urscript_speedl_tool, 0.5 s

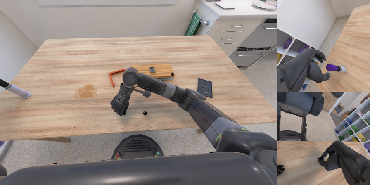R -82 507 187, 0 100 0, -60 0 -80, 0, tips 16 37 124, 16 56 126, 6 45 63, -10 43 56, -22 41 51. L -749 279 319, 5 100 -9, 90 -8 -42, 45, tips 14 -17 124, 24 -76 126, 6 -77 126, -10 -40 66, -21 -40 59. Base. Head -3 53. Camera 553, 1 85 53, 100 -1 0

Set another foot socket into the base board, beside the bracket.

speedl(in_tool([0.000, -0.001, -0.042, 0.00, 0.00, 0.00]), a=5) # right
rq_move(255) # right
set_thumb([-0.003, 0.000, 0.000]) # right
set_index([0.000, 0.000, 0.000]) # right
set_middle([0.000, 0.000, 0.000]) # right
set_ring([0.000, 0.000, 0.000]) # right
set_little([0.000, 0.000, 0.000]) # right
speedl(in_tool([0.000, 0.000, 0.000, 0.00, 0.00, 0.00]), a=5) # left
rq_move(137) # left
set_thumb([0.000, 0.000, 0.000]) # left
set_index([0.000, 0.000, 0.000]) # left
set_middle([0.000, 0.000, 0.000]) # left
set_ring([0.000, 0.000, 0.000]) # left
set_little([0.000, 0.000, 0.000]) # left
set_base([0.000, 0.000, 0.000])
set_head([0.00, 0.00])
